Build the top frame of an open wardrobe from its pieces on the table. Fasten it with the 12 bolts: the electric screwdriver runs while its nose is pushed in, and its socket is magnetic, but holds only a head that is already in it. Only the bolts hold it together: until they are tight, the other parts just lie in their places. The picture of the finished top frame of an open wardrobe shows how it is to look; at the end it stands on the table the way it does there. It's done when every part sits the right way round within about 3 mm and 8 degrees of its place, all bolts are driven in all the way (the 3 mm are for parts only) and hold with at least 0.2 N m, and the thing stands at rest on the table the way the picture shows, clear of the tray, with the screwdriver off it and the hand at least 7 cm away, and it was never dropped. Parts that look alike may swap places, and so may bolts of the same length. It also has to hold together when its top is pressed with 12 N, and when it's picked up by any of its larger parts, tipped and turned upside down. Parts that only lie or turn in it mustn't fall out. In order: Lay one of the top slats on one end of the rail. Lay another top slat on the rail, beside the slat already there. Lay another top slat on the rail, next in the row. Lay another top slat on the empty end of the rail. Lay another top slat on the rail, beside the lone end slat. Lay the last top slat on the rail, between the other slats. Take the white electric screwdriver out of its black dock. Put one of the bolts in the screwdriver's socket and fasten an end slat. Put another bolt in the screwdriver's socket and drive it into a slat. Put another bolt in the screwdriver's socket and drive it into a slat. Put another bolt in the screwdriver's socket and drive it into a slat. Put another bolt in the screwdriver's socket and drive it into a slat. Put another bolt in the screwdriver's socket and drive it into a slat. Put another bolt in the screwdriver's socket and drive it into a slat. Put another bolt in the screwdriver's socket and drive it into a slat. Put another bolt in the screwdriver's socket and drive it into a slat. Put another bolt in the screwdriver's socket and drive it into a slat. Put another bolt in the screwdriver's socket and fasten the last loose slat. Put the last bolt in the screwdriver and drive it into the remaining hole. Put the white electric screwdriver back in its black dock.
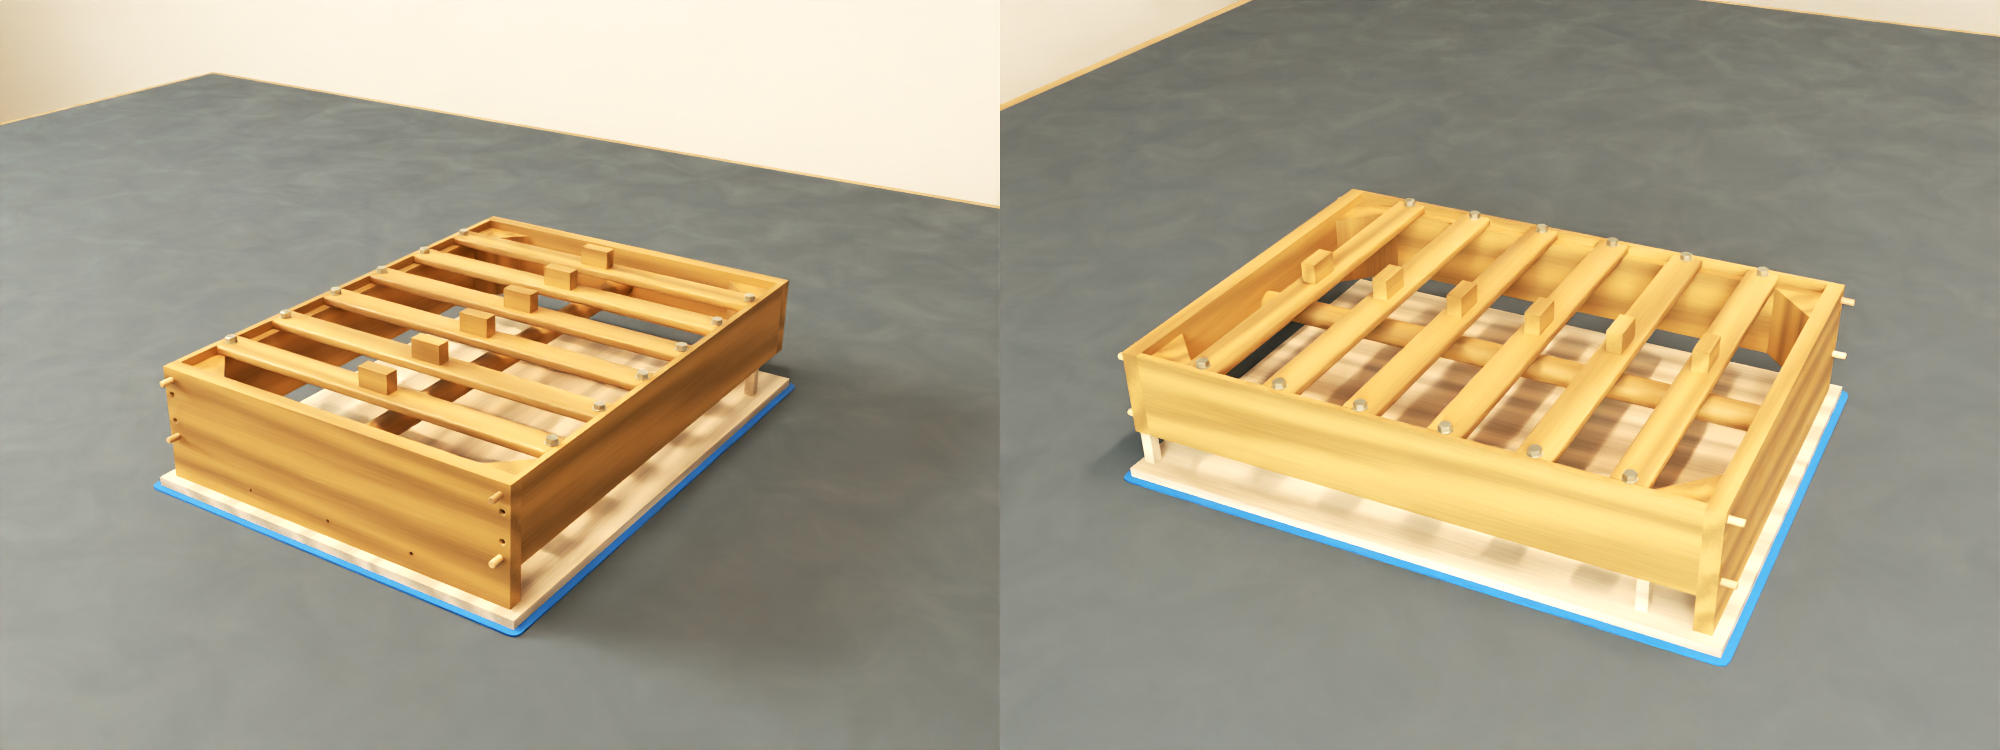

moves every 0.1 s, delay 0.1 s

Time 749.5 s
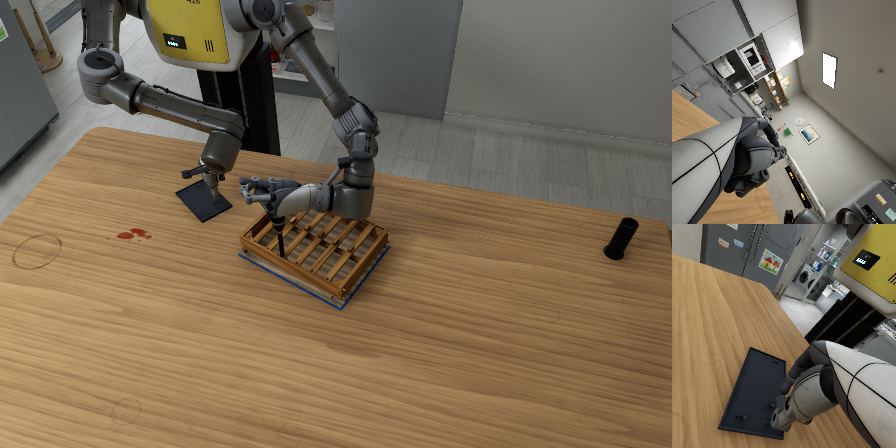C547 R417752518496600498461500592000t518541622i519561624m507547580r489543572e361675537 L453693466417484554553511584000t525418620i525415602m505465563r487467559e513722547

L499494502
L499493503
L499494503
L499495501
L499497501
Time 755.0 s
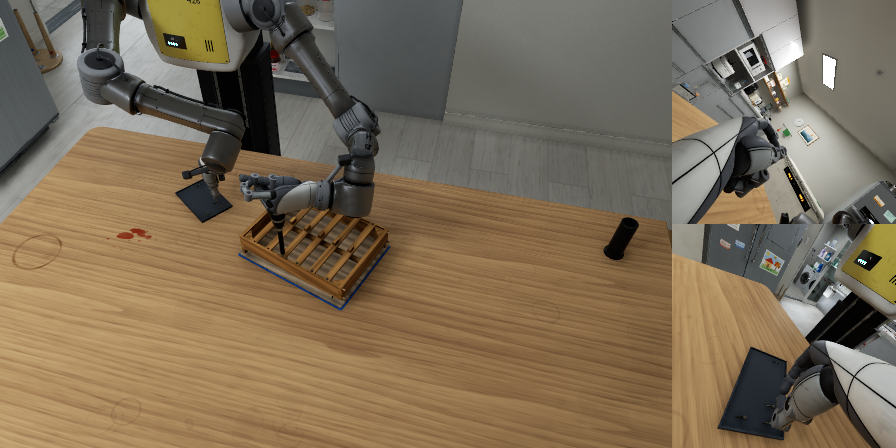C547 R416753518496600498460500592000t518541622i519561624m507547580r489543572e361676537 L453691467417484554553510584000t525418620i525415602m505465563r487467558e513722547

R497518501499497500500
R498515501
R498511502
R499508502
R499507502
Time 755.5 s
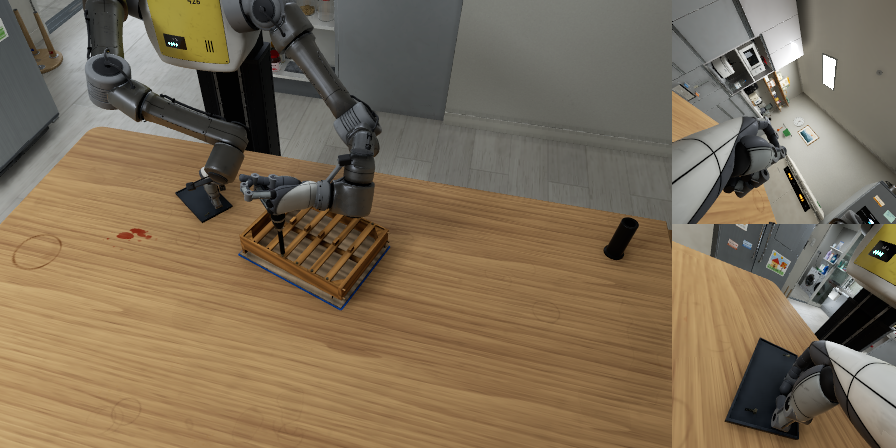C547 R415762518496600498456500590000t518541622i519561624m507547580r489543572e363680538 L453691467417484554553510584000t525418620i525415602m505465563r487467558e514721547

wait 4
Ri499501501
hold
Ri499501502
hold
hold
Ri499502501
hold
Rt500501500i500500501
Rt501505500i501496501
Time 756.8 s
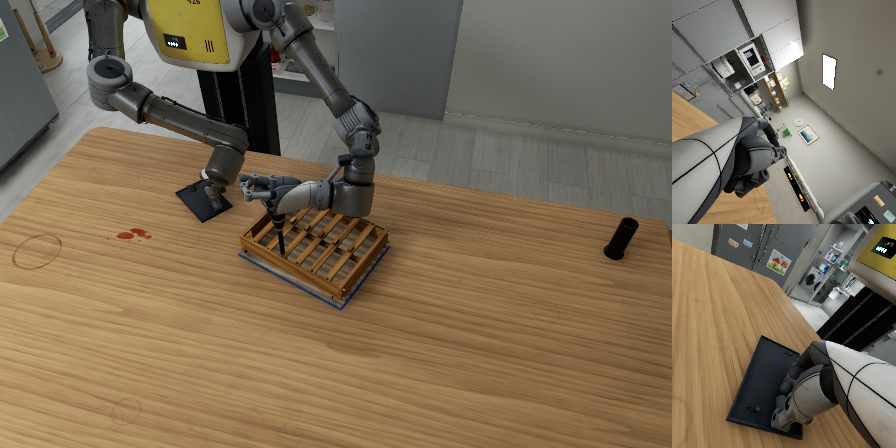C547 R415764518496600497456500590000t518541622i519560623m507547580r489543572e364681539 L453691467417484554553510584000t525418620i525415602m505465563r487467558e513721547

R499499501
Rt500501500i500499500
Rt500505498i500496498m500500498r500500498
Rt501507497i501493496m500500496r500500497
Rt501507497i501493497r500500497
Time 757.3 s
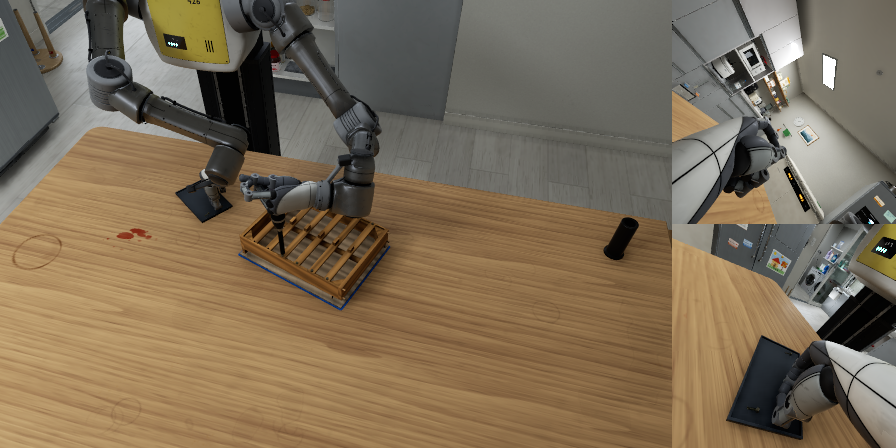C547 R415764518496600497456500590000t519544622i520557623m507547579r489543570e363681539 L453691466417484554553510584000t525418620i525415602m505465563r487467558e513722547

Rm500500497r500500497e498518504
Rm500500497r500500497
Rt501507497m500500497r500500497
Rt501507497m500500497r500501497
Rt501507497m500500497r500501497
